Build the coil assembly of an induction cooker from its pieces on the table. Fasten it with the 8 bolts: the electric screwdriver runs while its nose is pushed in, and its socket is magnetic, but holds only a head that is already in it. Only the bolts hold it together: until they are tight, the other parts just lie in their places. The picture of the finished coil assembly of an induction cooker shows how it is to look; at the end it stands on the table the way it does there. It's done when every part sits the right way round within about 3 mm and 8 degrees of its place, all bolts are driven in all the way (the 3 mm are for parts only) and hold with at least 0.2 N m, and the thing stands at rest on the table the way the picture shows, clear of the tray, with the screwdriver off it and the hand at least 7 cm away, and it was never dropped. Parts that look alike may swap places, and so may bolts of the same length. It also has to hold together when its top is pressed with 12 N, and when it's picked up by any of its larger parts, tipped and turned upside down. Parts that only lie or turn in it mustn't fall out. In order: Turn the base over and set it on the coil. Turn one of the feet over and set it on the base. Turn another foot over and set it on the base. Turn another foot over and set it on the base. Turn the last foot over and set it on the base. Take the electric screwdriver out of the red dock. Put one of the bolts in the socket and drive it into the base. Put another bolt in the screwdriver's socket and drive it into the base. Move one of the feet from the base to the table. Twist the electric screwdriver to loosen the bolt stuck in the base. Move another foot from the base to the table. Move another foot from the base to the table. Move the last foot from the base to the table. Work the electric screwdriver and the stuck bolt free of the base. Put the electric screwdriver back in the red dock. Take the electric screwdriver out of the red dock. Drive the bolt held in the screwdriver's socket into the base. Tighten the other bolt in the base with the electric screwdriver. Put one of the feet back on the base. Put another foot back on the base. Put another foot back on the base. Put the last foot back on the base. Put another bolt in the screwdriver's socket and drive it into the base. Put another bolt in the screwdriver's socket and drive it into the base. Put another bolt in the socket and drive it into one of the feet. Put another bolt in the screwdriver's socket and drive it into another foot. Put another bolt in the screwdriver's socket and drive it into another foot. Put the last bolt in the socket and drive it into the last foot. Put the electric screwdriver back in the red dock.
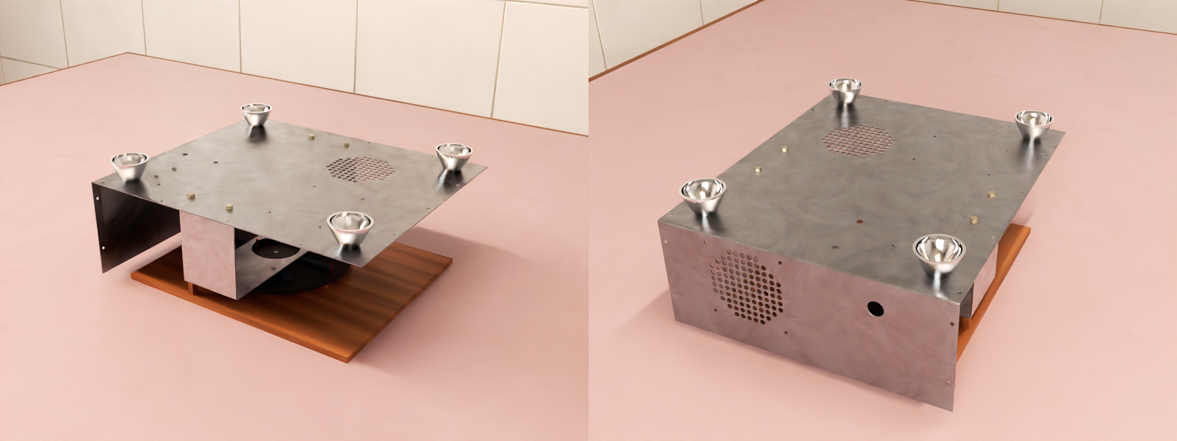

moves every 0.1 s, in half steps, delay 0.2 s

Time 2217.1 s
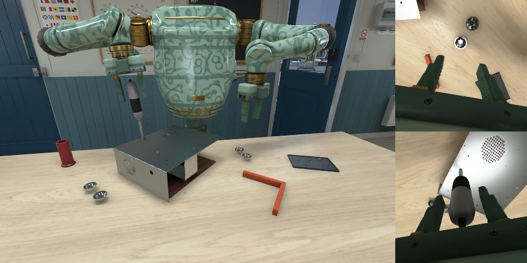C521 R449529400510599500598490514056e376483427 L548551411498600503580500559054e614482439

hold
hold
hold
hold
hold
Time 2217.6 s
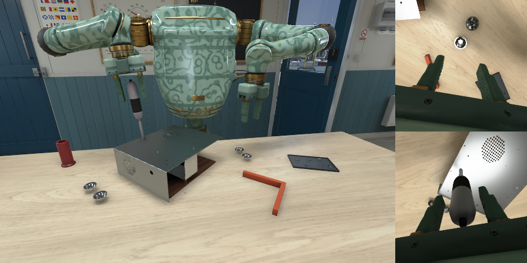C521 R449529400510599500598490514056e376483427 L548551411498600503580500559054e614482439

hold
hold
hold
hold
hold
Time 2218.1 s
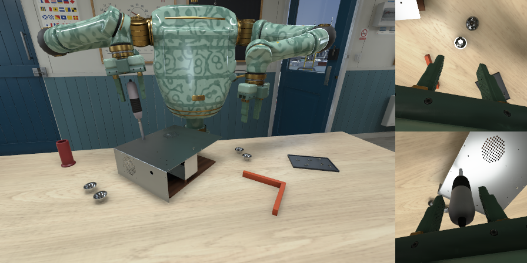C521 R449529400510599500598490514056e376483427 L548551411498600503580500559054e614482439

hold
hold
hold
hold
hold
